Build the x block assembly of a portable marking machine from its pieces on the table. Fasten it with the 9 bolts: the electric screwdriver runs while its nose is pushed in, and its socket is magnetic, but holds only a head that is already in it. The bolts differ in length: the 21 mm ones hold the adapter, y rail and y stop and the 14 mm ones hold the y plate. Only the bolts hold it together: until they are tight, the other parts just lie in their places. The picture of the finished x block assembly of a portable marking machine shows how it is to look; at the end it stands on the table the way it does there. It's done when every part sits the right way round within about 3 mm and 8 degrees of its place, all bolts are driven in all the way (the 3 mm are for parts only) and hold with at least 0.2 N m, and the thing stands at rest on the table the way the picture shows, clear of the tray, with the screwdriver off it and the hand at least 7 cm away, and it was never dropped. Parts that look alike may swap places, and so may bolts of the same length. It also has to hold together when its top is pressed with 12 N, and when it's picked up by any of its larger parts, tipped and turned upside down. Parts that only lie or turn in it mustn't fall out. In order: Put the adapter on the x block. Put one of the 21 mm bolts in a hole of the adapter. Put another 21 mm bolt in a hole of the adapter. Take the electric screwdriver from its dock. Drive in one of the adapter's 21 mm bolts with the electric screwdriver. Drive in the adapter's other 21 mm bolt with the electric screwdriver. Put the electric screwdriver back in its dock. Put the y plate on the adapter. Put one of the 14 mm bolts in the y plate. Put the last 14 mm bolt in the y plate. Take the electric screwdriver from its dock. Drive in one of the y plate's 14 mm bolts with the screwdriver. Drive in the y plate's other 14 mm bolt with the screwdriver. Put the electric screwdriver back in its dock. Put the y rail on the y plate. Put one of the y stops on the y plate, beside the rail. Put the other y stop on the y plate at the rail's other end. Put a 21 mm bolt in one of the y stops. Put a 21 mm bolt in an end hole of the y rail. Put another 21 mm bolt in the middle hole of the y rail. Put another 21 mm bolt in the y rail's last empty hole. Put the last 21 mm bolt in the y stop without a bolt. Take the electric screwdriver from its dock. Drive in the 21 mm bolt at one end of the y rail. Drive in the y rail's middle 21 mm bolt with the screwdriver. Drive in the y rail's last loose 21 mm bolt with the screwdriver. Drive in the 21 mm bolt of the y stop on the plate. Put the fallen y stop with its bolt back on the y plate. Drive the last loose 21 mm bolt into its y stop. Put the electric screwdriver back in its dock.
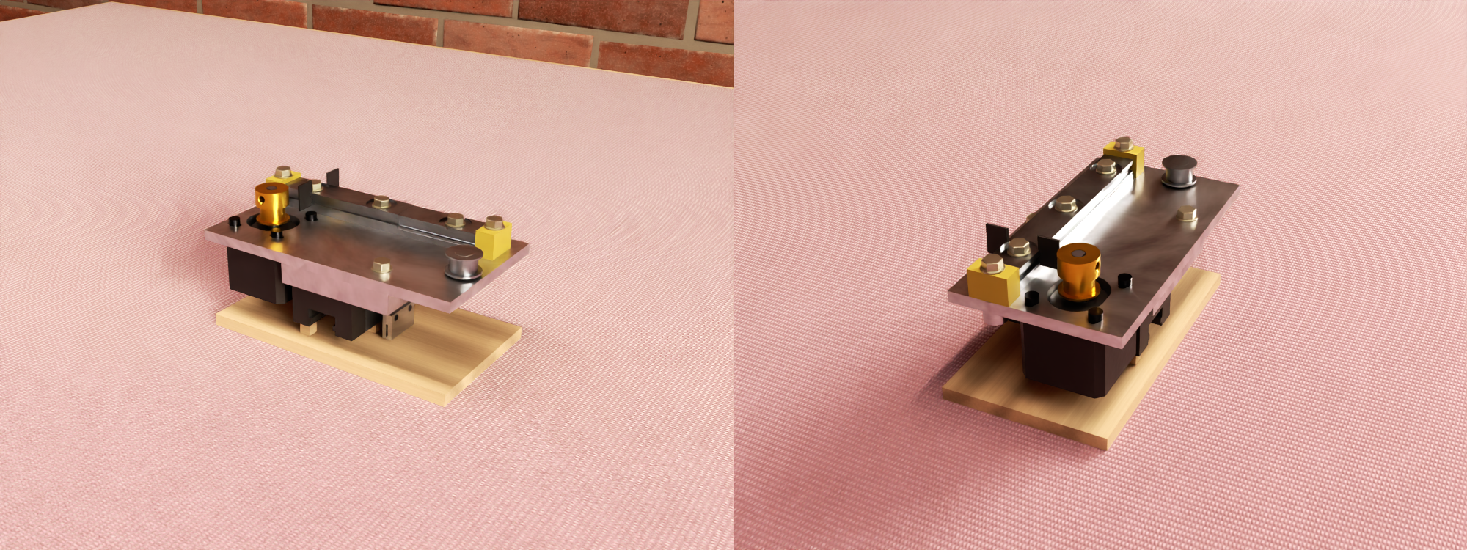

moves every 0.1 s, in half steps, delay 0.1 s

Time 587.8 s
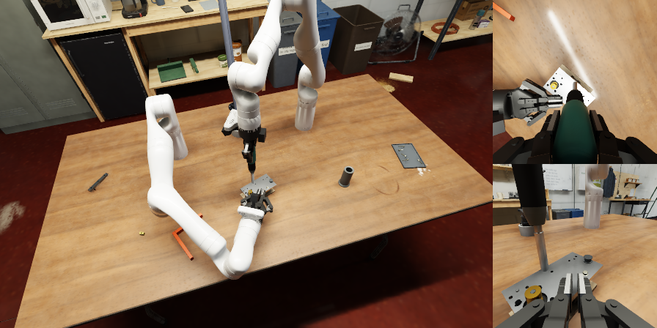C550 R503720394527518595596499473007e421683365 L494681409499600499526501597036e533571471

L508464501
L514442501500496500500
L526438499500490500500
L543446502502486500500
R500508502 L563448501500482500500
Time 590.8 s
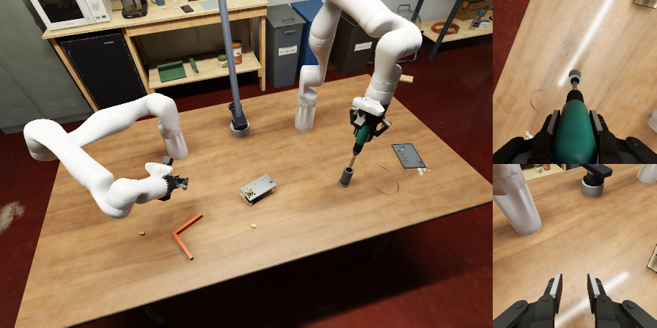C550 R424699398520569569596500472032e345631386 L592667414500600499430501571036e561563483

R400502510481502507500
R401502512479502508500
R401506514481504507500
R401510516481504507500
R401512516481502507500e448486593
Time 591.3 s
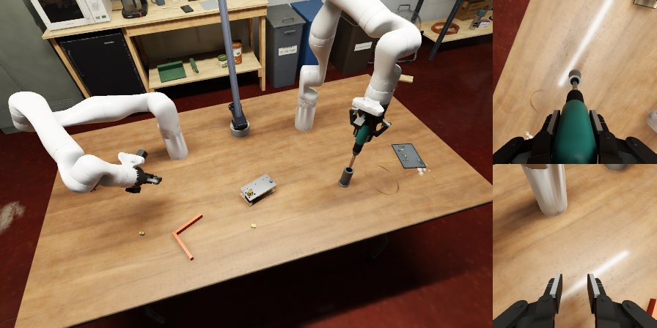C550 R397700401519581555595499469032e327622408 L592667414500600499430501571036e561563483

R403510515481502509500
R405512515485504507500
R407512515489504506500
R405512515492504503500
R405512515494504503500
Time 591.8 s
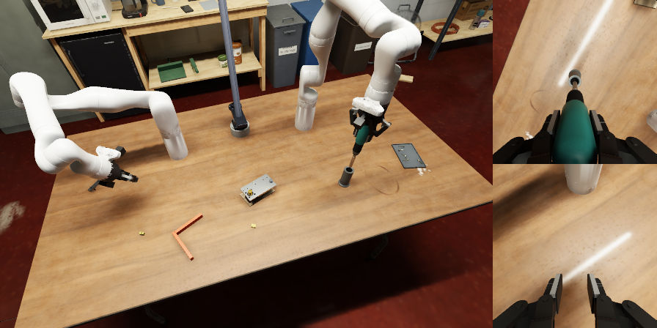C550 R372703405516589543594500466032e315619433 L592667414500600499430501571036e561563483

R401514516e473522564
R401514514498502502500
R401516514500504502500
R401518514
R401520516e484530535
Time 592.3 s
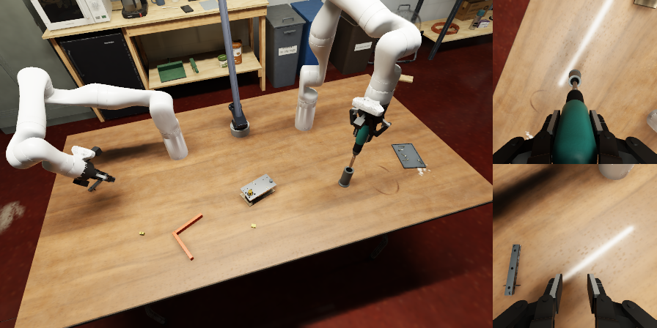C550 R346706408517590540593499463032e308624450 L592667414500600499430501571036e561563483

R403520515
R410524518502502502500e494510523
R418528517e501496516
R430532517
R444534516
